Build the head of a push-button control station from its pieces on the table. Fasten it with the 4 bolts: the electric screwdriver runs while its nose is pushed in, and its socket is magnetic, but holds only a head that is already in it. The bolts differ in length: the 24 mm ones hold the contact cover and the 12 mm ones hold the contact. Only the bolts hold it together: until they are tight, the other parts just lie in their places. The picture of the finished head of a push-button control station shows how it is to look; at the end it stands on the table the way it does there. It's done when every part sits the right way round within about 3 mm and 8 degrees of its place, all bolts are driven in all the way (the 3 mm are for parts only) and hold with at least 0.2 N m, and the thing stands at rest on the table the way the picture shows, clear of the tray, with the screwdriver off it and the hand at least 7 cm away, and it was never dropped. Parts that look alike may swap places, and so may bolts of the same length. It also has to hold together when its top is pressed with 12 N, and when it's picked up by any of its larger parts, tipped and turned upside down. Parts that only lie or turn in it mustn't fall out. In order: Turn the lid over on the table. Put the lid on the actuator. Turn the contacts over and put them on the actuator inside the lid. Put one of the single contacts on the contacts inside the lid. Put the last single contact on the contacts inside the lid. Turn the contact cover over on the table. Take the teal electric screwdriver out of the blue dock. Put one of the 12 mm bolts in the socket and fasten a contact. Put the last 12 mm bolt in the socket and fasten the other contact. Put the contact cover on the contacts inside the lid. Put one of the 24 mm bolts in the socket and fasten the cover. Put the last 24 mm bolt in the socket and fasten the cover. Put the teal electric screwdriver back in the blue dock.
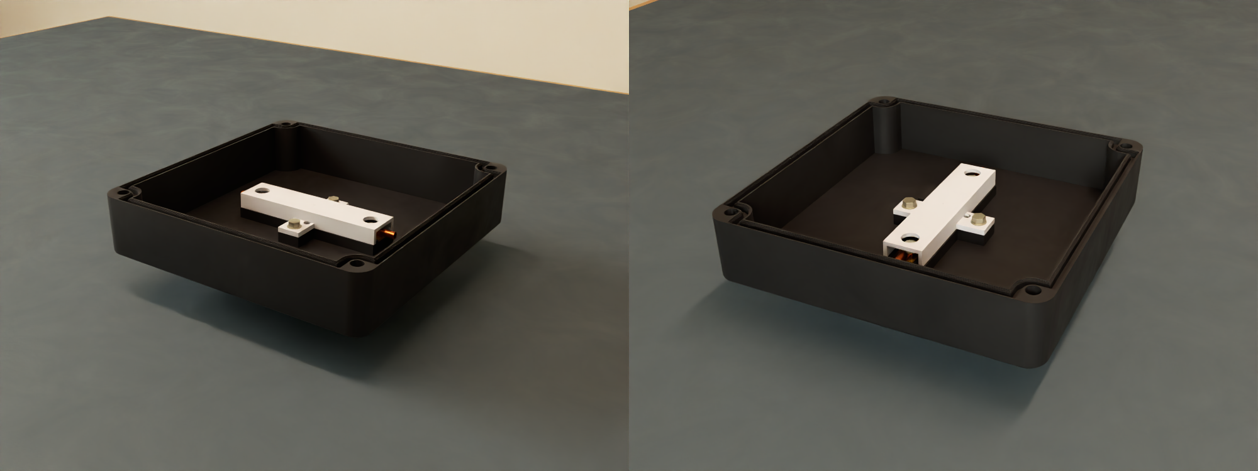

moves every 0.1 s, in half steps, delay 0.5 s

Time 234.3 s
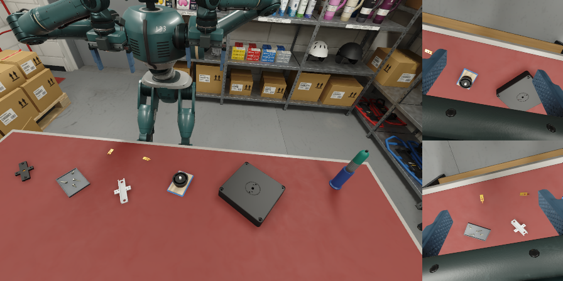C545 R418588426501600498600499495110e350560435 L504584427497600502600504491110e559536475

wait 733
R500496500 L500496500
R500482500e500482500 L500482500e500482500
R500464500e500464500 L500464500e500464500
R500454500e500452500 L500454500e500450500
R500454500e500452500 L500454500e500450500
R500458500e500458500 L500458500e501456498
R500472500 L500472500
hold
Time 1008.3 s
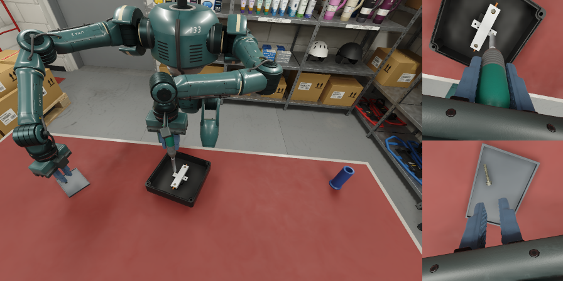C545 R376660351502600501513499599017e365567416 L474621359504600498400504509030e546568385

L504500500
L503500503
L502498505
hold
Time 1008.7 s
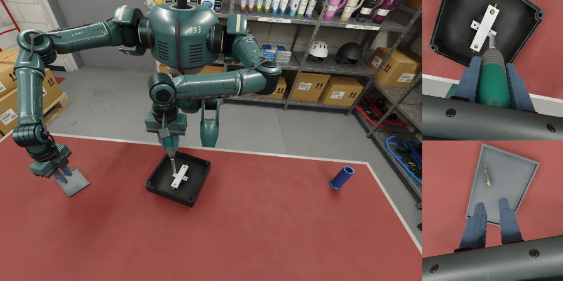C545 R376660351502600501513499599017e365567416 L473621358504600499400504509030e546568385

L498498499
hold
L498502499
L498506499
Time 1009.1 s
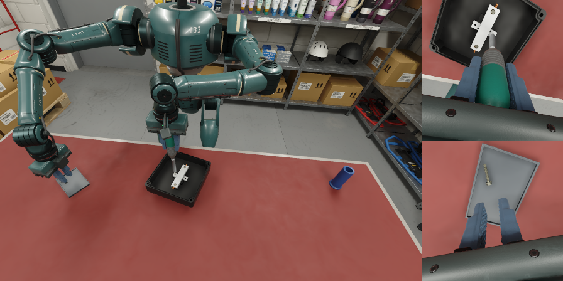C545 R376660351502600501513499599017e365567416 L474621359504600498400504509030e547569385

L498508499
L500506500
L500506500
L500508500
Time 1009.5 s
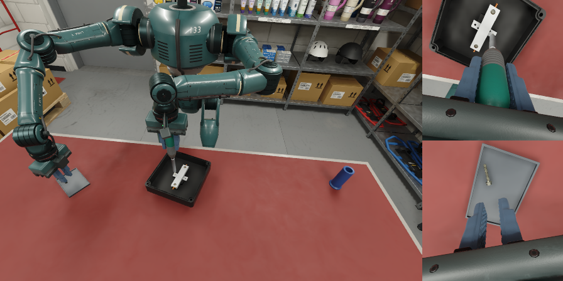C545 R376660351502600501513499599017e365567416 L474621359504600498400504509030e546568385

L500506500
hold
hold
hold
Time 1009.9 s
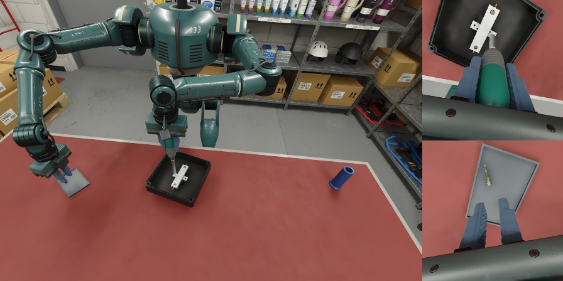C545 R376660351502600501513499599017e365567416 L473623358504600498400504509030e546569385

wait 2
L500500500
L500504500
L500510500
L500512500
L500514500
hold
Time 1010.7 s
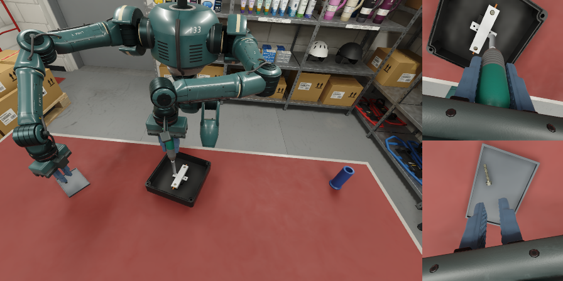C545 R376660351502600501513499599017e365567416 L473624358504600498400504509030e546570385

L500510500
L500510500
L500512500
hold
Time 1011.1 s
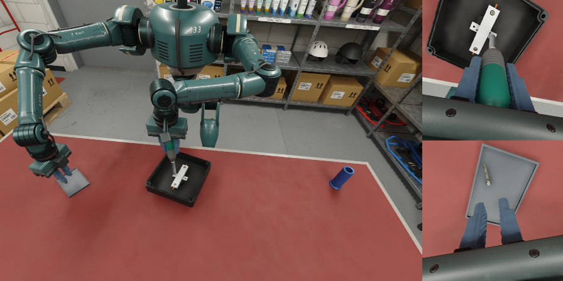C545 R376660351502600501513499599017e365567416 L474626358504600498400504509030e546571385

hold
hold
L500512500
hold
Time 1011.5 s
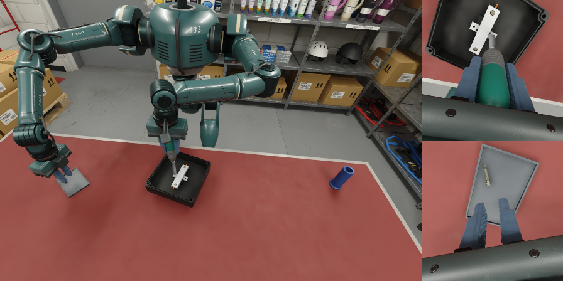C545 R376660351502600501513499599017e365567416 L474626358504600498400504509030e546571385

hold
hold
hold
hold
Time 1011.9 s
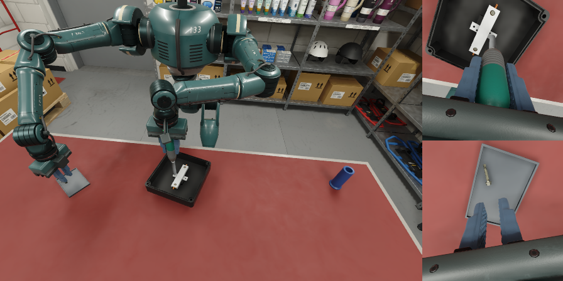C545 R376660351502600501513499599017e365567416 L474626358504600498400504509030e546571385

hold
hold
hold
hold
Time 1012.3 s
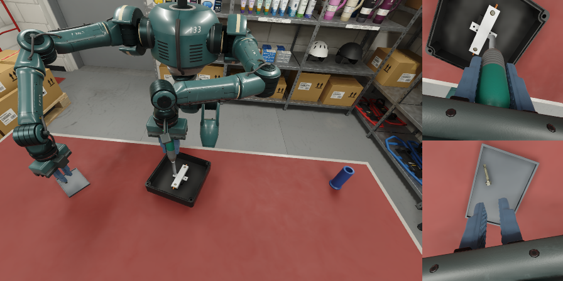C545 R376660351502600501513499599017e365567416 L474626358504600498400504509030e546571385

hold
hold
hold
hold
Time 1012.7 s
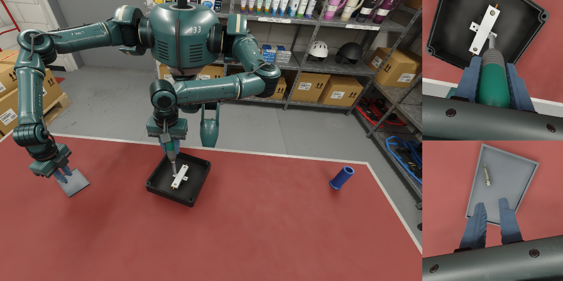C545 R376660351502600501513499599017e365567416 L474626358504600498400504509030e546571385

hold
L500514500
hold
L500512500
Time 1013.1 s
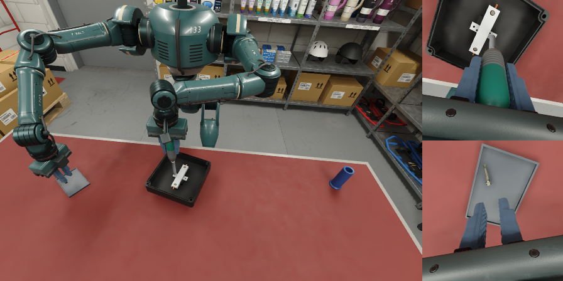C545 R376660351502600501513499599017e365567416 L474626358504600498400504509030e546571385

hold
hold
hold
hold
